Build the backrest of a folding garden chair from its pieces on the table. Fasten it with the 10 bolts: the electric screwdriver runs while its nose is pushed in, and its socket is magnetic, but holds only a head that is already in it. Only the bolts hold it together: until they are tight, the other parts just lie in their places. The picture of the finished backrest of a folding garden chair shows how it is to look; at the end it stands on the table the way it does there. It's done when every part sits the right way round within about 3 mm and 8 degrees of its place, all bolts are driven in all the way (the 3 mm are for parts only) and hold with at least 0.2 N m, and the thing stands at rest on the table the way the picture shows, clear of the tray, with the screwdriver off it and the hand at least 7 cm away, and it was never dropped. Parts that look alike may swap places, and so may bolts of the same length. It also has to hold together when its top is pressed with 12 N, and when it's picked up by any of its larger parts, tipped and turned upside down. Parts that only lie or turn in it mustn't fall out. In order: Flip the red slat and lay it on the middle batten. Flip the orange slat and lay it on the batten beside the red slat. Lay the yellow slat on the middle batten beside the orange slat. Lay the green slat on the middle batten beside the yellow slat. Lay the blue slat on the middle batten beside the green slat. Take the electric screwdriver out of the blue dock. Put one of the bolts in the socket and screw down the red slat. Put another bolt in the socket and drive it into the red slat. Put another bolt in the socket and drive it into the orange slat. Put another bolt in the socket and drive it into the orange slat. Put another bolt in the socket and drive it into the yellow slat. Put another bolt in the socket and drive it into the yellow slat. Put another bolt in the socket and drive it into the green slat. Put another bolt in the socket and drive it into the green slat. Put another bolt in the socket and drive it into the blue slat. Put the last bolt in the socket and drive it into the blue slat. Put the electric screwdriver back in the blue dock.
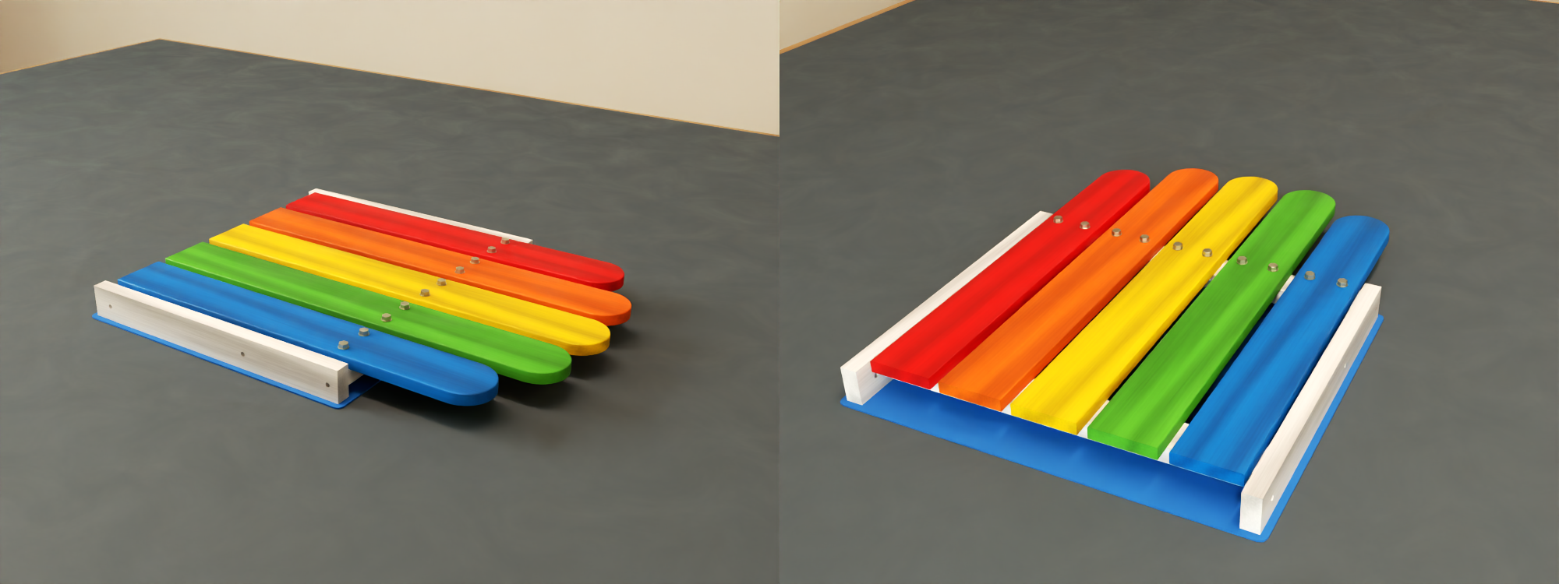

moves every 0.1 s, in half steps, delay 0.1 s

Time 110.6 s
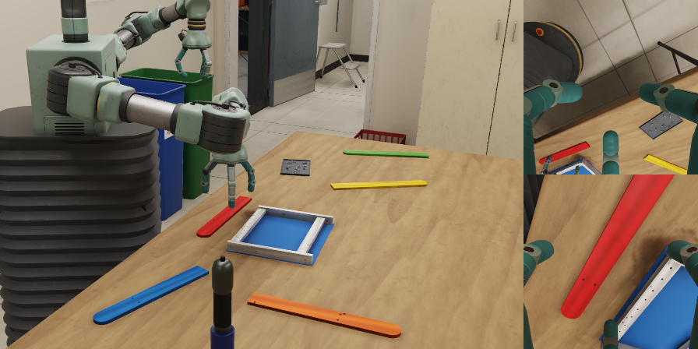C520 R485648629500600500593500462120t500432647i559534647m442534647e483585559 L452593754500600500535500594064t500540642i535480642m465480642e394562784

R497508498t500505500i490494500m510494500
R497510498t500505500i490494500m510494500
R498510499t500507500i490494500m510494500
R500510497t500508500i490494500m510494500
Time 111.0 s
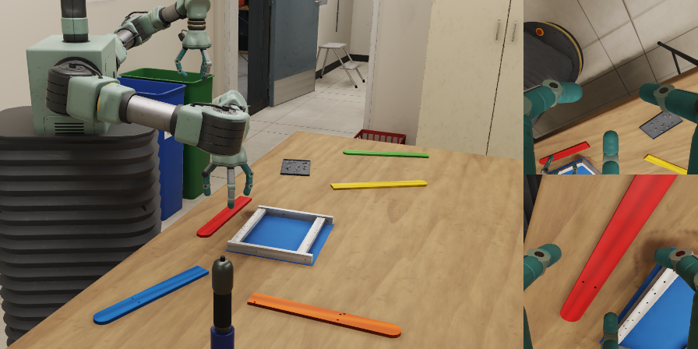C520 R485651629500600500593500462096t500439647i546527647m454527647e483587559 L452593754500600500535500594064t500540642i535480642m465480642e394562784

R498508496t500509500i490494497m510494497
R498506496t500509500i490494493m510494493
R497504498501502498500t500509499i496498497m504498497
R498504499t500508500i496498496m503498496
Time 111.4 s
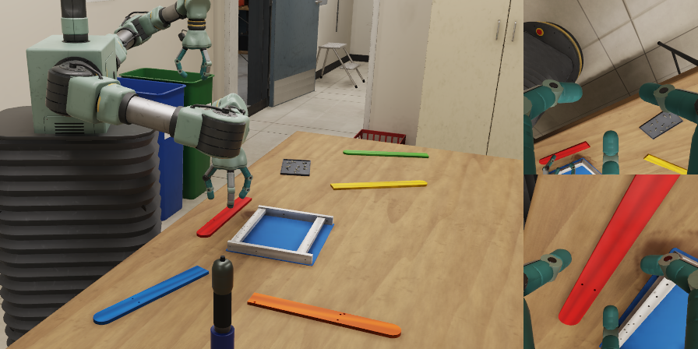C520 R485652628500600500592500462070t500450647i534520642m466520642e483588558 L452593754500600500535500594064t500540642i535480642m465480642e394562784

Rt500511494
Rt500503500i495497498m505497498
Rt500511499i487492494m514492494
Rt500517498i480488490m521488490
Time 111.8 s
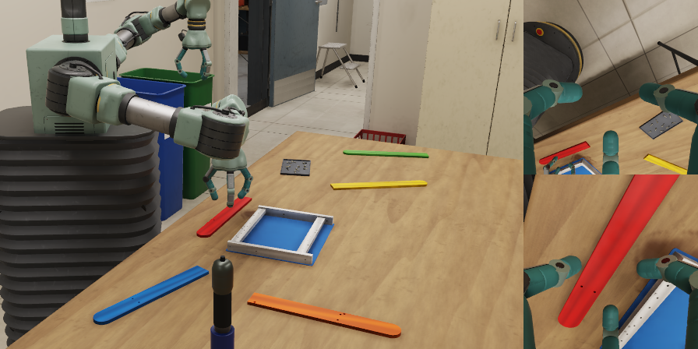C520 R485653629501600500592500461056t500459645i529517639m471517639e483588558 L452593754500600500535500594064t500540642i535480642m465480642e394562784

Rt500516497i485491492m516491492
Rt500493500i509506502m491506502
Rt500490497i517510507m483510507
hold
